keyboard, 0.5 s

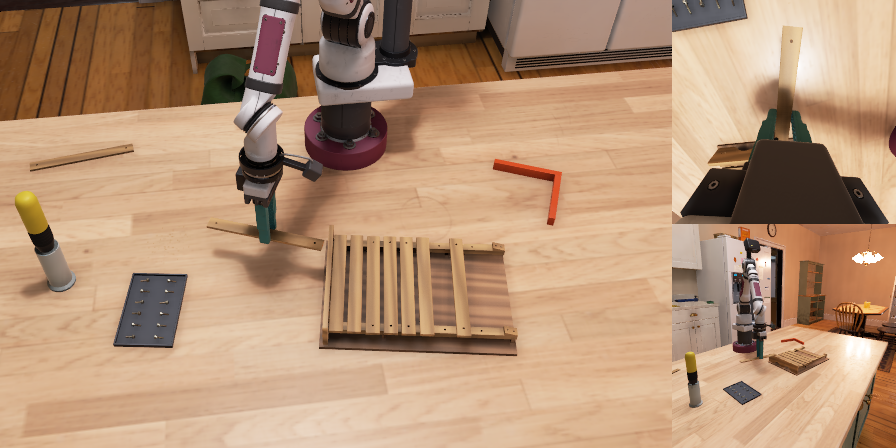R -115 912 824, -1 100 0, 25 1 97, 22. Camera 995, 0 74 68, 100 0 0

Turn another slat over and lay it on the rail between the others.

> d56 r17 s15 q20 x2
